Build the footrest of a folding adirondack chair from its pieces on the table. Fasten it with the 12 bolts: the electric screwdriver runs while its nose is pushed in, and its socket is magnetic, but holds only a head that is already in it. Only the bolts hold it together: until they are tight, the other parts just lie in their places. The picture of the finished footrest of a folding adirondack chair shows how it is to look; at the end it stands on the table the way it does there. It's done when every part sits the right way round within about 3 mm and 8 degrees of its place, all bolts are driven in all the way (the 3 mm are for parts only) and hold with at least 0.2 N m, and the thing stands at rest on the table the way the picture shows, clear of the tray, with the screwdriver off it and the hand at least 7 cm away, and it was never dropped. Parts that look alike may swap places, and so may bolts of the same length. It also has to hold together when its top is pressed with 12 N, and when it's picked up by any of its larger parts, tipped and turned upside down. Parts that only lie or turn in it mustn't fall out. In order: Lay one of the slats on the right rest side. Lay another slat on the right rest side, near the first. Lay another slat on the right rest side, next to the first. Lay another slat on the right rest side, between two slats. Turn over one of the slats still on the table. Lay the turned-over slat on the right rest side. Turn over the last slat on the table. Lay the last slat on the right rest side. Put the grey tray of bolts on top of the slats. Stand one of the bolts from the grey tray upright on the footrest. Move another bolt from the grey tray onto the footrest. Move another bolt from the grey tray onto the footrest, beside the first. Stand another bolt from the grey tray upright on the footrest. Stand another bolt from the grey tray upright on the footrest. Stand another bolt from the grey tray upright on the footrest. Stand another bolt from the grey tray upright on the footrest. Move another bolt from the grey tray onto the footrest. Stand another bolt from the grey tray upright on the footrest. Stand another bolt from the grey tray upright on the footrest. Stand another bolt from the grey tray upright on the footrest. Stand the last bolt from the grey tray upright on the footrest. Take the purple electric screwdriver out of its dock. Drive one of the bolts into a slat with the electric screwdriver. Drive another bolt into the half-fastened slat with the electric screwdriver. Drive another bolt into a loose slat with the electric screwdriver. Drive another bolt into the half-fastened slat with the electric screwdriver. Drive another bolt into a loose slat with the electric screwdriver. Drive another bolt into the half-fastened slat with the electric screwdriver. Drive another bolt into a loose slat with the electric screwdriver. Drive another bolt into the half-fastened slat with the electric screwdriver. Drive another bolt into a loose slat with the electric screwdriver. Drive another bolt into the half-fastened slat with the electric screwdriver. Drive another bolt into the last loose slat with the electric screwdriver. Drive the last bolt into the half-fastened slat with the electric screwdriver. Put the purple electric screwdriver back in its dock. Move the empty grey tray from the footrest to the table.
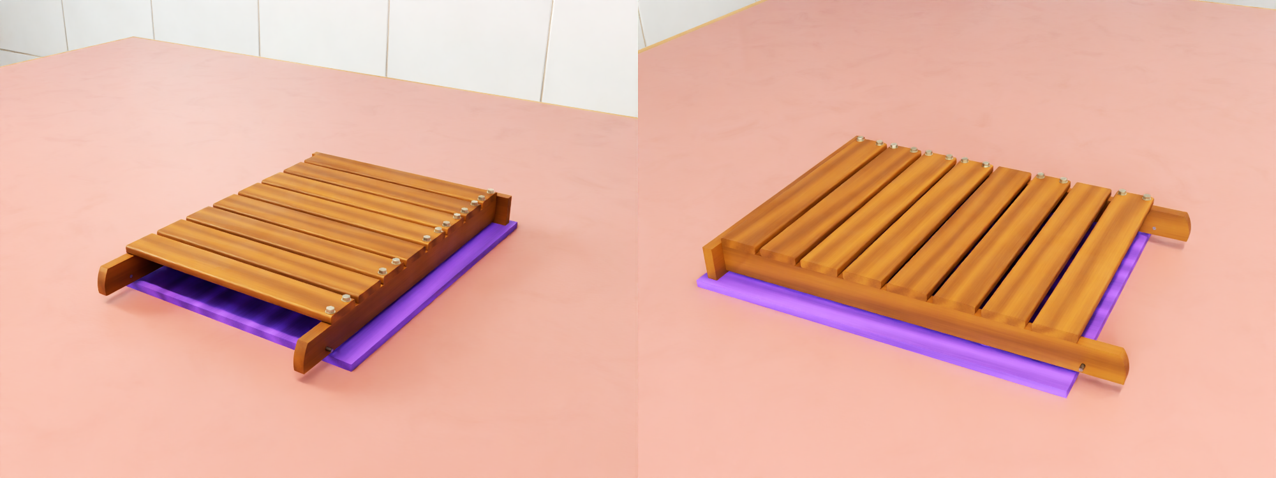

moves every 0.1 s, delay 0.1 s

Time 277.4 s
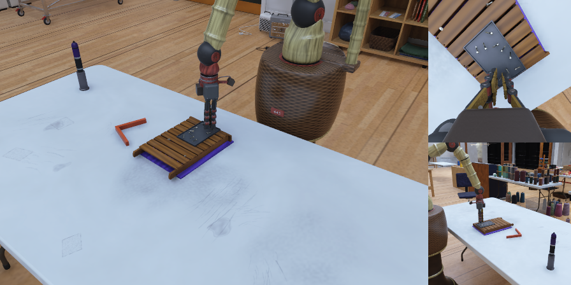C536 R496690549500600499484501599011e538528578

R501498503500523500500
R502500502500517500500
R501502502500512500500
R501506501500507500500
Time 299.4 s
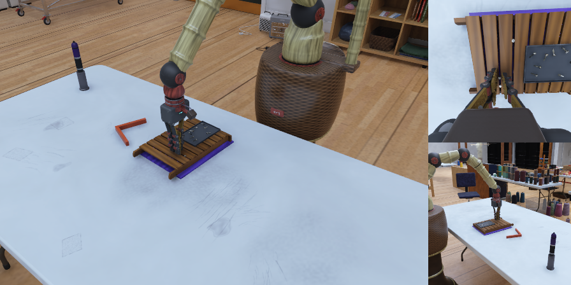C536 R469693514500600498566502575013e524546560

R483496535500495500500
R482499537500494500500
R485501532501495500500
R489502523501496500500
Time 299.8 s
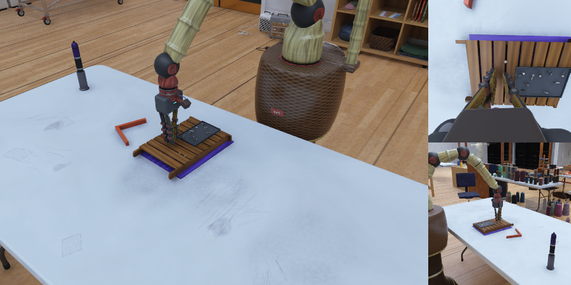C536 R461691530500600498559502580017e520544569

R493503514
R497505508500499501500
R499505504
R501505502
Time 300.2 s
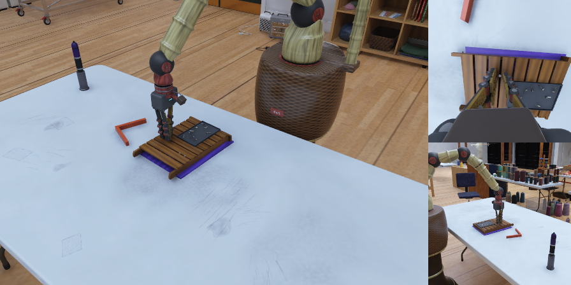C536 R458693535500600498557502582017e518545571

R501503500
R502501500
R502500500
hold
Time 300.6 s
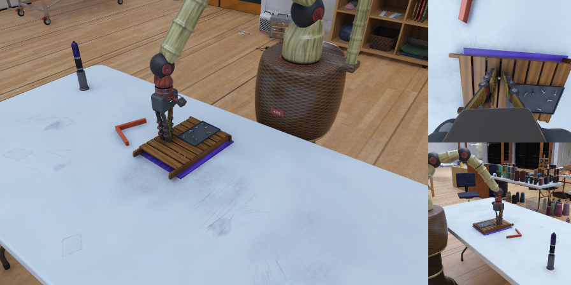C536 R458695536499600499557502582017e517547571

R502500500500500500491
hold
hold
hold
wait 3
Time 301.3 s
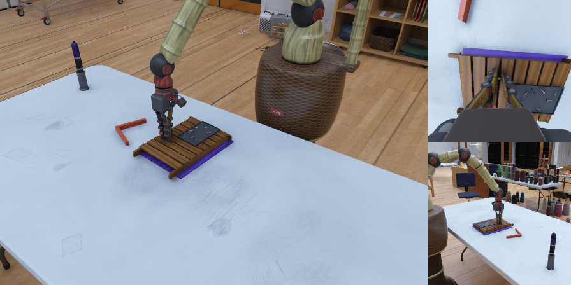C536 R458695535499600499557502582006e517547571

hold
hold
hold
hold
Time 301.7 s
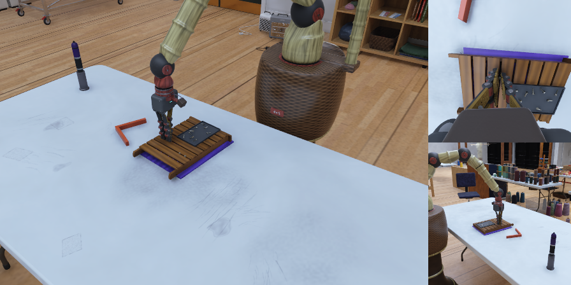C536 R458696535499600498557502582006e517547571

hold
hold
hold
hold
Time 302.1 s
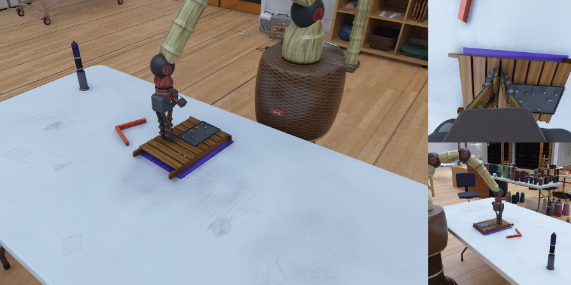C536 R458696535499600498557502582006e517547571

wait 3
R501499500500500500505
hold
R501498500
hold
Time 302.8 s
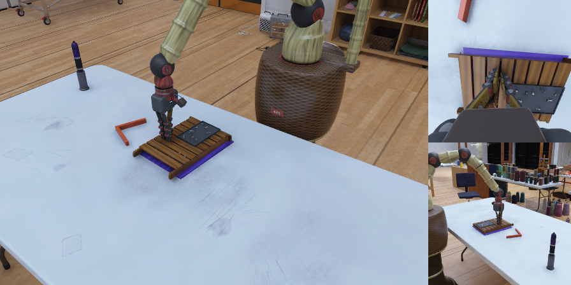C536 R458696535499600498557502582006e517547571

hold
hold
hold
hold
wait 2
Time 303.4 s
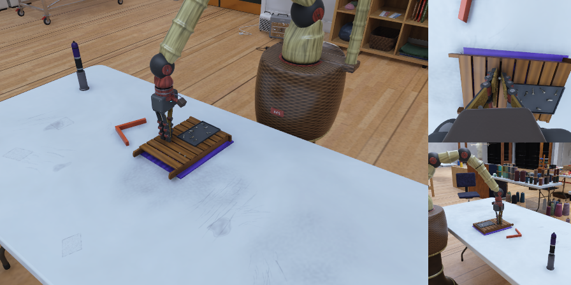C536 R458695535499600498557502582011e517547571

hold
hold
hold
hold
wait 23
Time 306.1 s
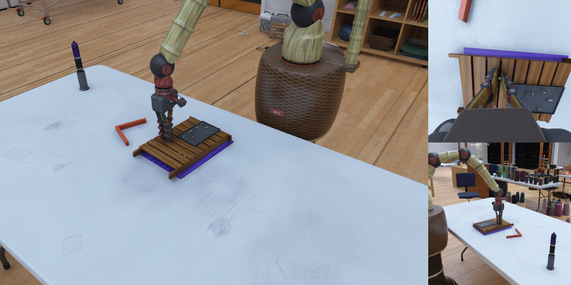C536 R458695535499600498557502582011e517547571

hold
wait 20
R502494501500499500500
R503487502500498500500
R510483504500492500500
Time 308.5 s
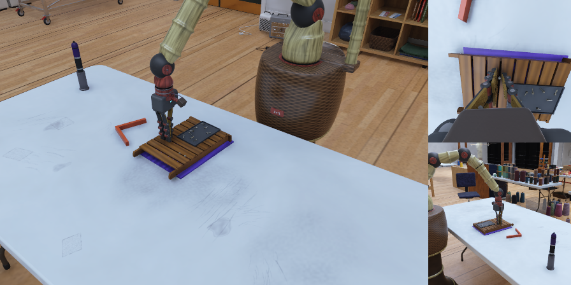C536 R458694536500600499556501583011e518545571

R520484508500483500500
R529488512500475500500
R534492514500469500500
R537496515501467500500
